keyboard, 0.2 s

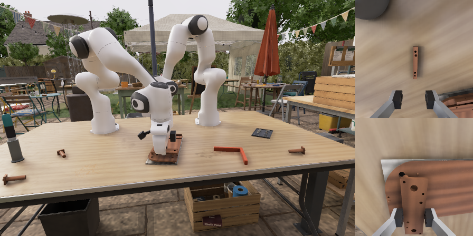R -66 328 744, 1 99 13, 10 -13 99, 32. L -134 311 1113, 0 100 -1, 93 0 -38, 36. Camera 380, -1 25 97, 100 3 0

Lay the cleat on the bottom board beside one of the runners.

R> f6 s2 x32
